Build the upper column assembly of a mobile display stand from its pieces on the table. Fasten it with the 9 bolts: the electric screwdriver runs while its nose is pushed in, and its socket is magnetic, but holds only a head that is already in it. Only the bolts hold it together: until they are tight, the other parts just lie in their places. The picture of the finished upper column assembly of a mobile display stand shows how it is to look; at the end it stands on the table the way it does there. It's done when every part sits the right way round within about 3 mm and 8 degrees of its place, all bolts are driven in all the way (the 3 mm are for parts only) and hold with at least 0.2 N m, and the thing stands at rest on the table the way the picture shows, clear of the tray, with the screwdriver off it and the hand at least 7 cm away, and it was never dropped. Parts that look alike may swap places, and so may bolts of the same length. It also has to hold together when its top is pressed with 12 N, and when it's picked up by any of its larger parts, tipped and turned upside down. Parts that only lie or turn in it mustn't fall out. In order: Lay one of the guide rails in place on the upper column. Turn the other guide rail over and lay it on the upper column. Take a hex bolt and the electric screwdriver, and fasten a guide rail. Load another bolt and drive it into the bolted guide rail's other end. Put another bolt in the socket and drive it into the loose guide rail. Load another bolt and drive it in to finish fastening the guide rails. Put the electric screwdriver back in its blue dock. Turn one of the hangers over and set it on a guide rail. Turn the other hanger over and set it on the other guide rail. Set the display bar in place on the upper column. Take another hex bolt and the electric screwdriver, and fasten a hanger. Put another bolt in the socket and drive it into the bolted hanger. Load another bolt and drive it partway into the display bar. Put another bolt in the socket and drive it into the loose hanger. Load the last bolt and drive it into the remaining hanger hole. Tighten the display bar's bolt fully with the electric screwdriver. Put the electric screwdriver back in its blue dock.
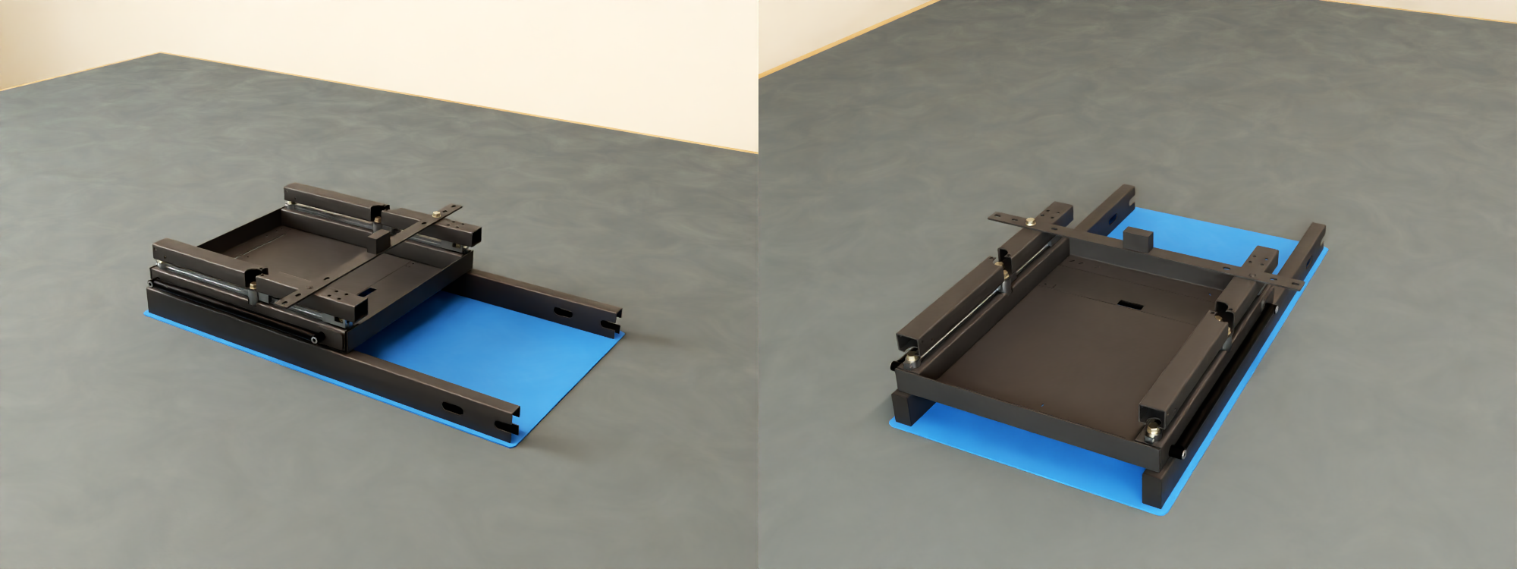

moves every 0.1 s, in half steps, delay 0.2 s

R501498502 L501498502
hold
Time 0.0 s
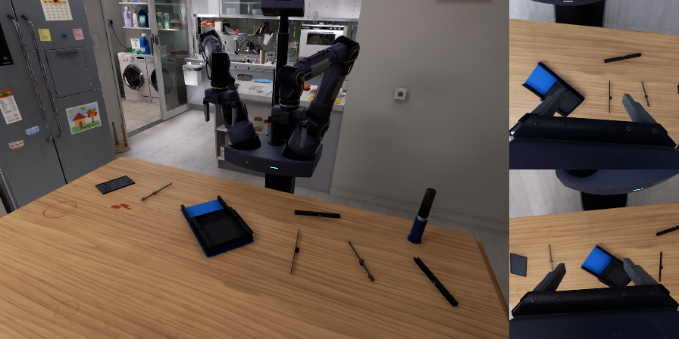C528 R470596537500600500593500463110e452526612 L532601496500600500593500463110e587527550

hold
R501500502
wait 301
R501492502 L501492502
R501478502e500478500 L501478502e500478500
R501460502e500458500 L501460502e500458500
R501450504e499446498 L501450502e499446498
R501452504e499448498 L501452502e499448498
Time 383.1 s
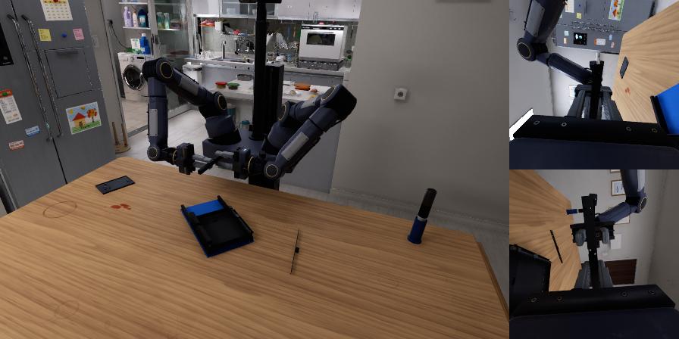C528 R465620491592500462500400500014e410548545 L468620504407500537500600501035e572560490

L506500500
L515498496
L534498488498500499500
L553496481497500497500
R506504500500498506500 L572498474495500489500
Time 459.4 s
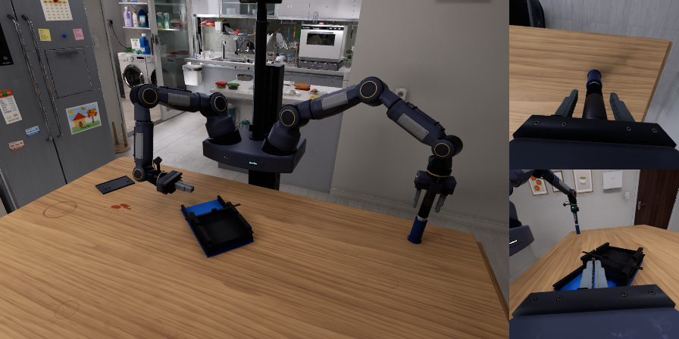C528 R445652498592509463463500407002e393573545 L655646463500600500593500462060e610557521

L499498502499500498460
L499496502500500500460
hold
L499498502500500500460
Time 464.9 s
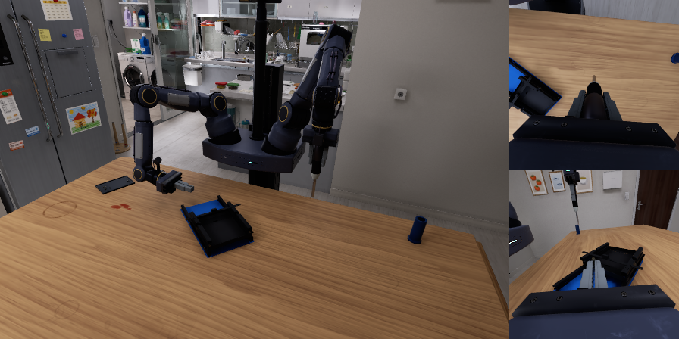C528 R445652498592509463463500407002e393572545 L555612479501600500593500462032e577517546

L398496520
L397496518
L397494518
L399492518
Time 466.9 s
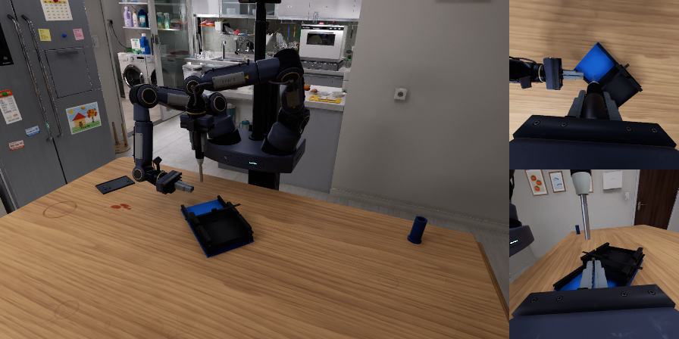C528 R444652498592509463463500407002e393572545 L452609496501600501593500462032e530535505

L490504503
hold
L502498501
hold
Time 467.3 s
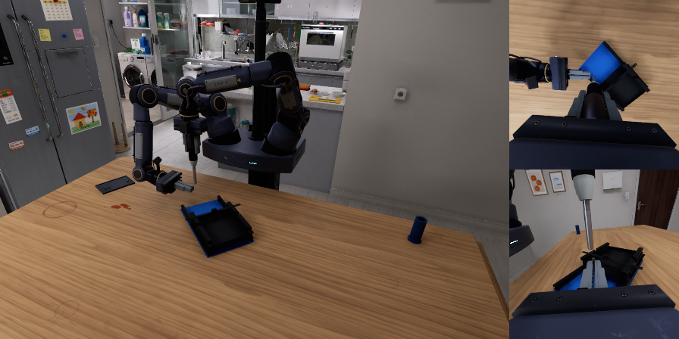C528 R444652498592509463463500407002e393572545 L447612497500600501593500462032e524538504

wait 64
L496498501
L488500503
L485506504
L485510506
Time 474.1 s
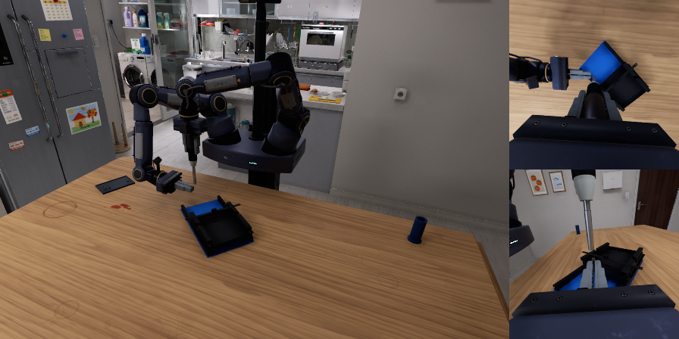C528 R445652498592509463463500407002e393572545 L447612497500600501593500462032e524538504

L491510505e487512491
L497508503
R502498501 L502506501
L502504501
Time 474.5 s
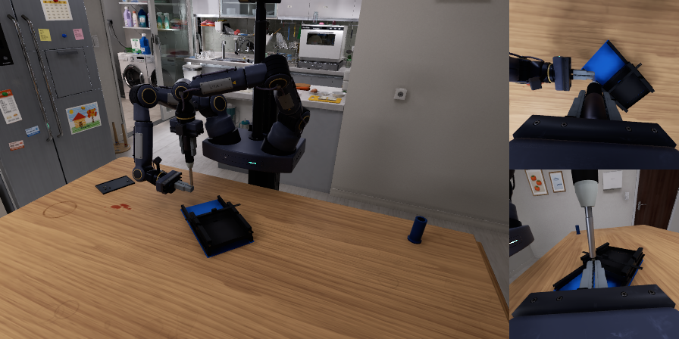C528 R444652498592509463463500407002e393572545 L444615498500600501593500462032e520540503

L502504501
L502506501
L502508501
L502506501
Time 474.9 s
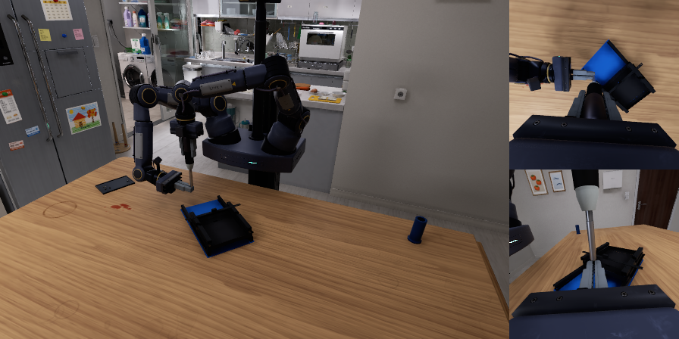C528 R445652498592509463463500407003e393572545 L444616498501600501593500462032e520541503

R502496501498500501509 L502506501
L502506501
L502506501
R502494501499500498500
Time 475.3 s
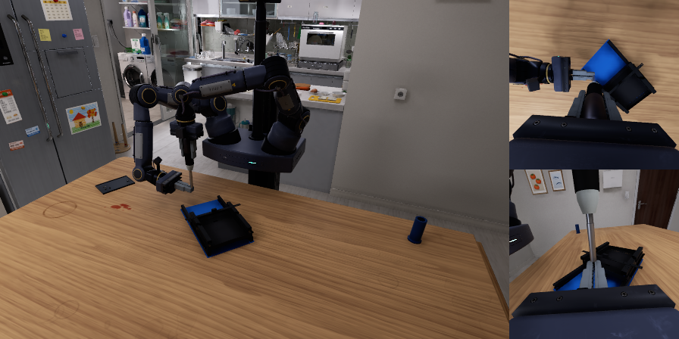C528 R444652498592510463463499407003e393572545 L443617498500600501593500462032e520541503

hold
hold
L504498501
L504494499
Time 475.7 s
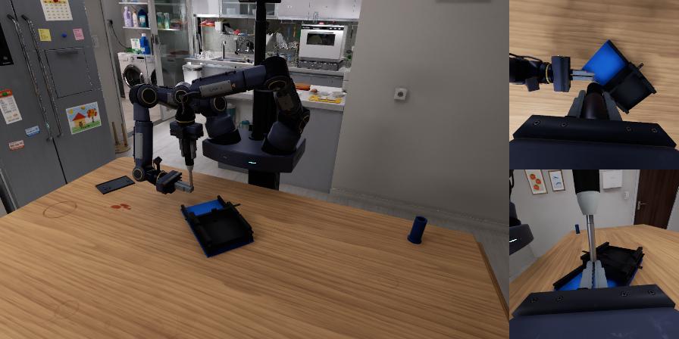C528 R444652498592510463463500407003e393572545 L443617498500600501593500462032e520541503

hold
hold
L502500501
hold
hold
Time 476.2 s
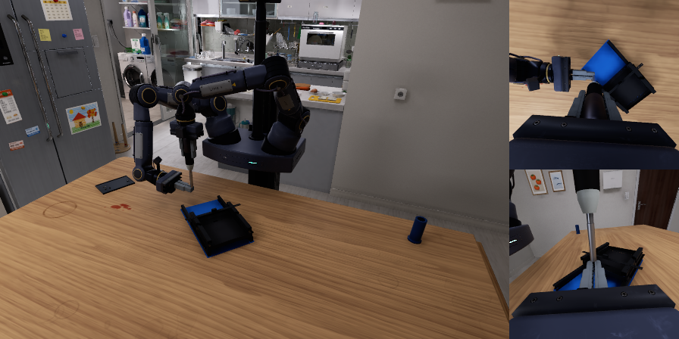C528 R444652498592510463463500407002e393572545 L444616498500600501593500462032e520541503

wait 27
R502498501500500500515
R502498501500500500510
hold
hold
R501498502
R493498504 L503494495
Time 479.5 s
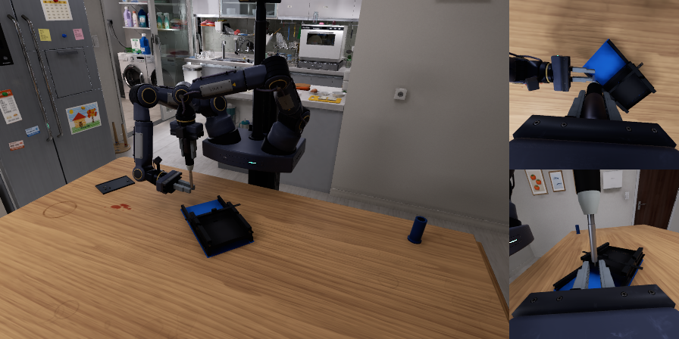C528 R445652498592510463463500407017e393572545 L444617498500600501593500462032e520541503

R480498510 L506492484
R460496520501500502500 L509492466498500501500
R443496526504500505496 L513494451
R428500532510502514500 L515500436
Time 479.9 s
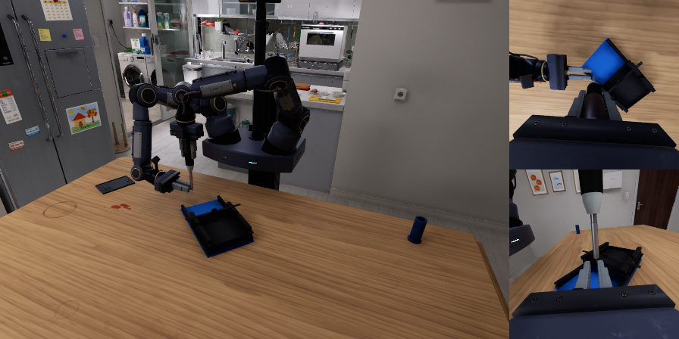C528 R441652499592510463463500407012e393572546 L444616495500600501593500462032e521541503

R419506537517504522500 L518508422
R410510542521504531500 L520514414
R406514543525504537500 L521516411e503538472
R404514543527506538500 L520518416
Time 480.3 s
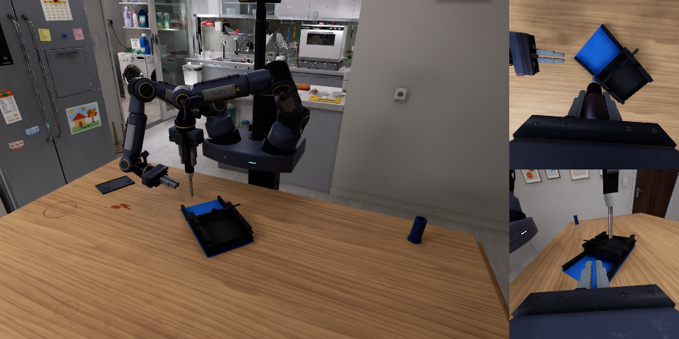C528 R423653507589527463460504408007e390564553 L447618479500600501593500462032e522545499

R402516542527506538500 L521520419
R398518543528504540500e518470499 L517520435
R400518542528504540500 L512518453
R398516543526506541500 L509514473
